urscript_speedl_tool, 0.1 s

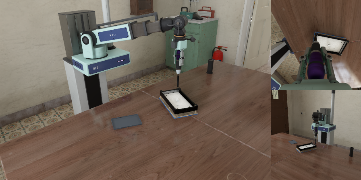R 232 436 1219, 0 100 0, 47 0 -88, 32. Base. Camera 658, -2 44 90, 100 5 0

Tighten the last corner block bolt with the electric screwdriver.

speedl(in_tool([0.000, 0.000, 0.012, 0.00, 0.00, 0.00]), a=5)
rq_move(195)
set_base([0.000, 0.000, 0.00])
